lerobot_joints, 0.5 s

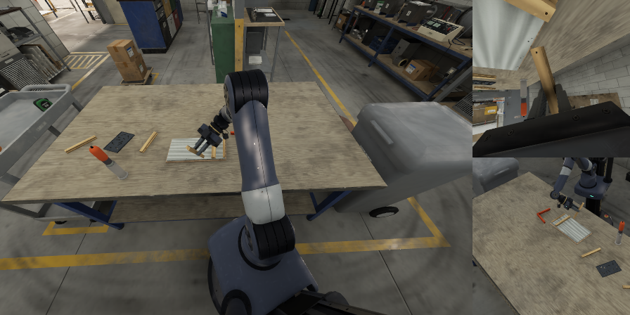R joints 10 51 79 50 85 34, 513 92 118, -19 82 -54, -93 -33 -16, 21. Torso joints 430. Base. Camera 9 122 688, 55 -25 -80, -42 -91 0
{"j1.pos": 10.4, "j2.pos": 51.0, "j3.pos": 78.7, "j4.pos": 50.4, "j5.pos": 84.8, "j6.pos": 33.7, "grip.pos": 19, "t1.pos": 430.0, "forward.pos": 0.0, "left.pos": 0.0, "turn_left.pos": 0.0}

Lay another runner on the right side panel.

{"j1.pos": 0.5, "j2.pos": 52.4, "j3.pos": 64.6, "j4.pos": 28.3, "j5.pos": 83.4, "j6.pos": 35.3, "grip.pos": 0, "t1.pos": 430.0, "forward.pos": -0.1, "left.pos": -0.2, "turn_left.pos": 0.0}
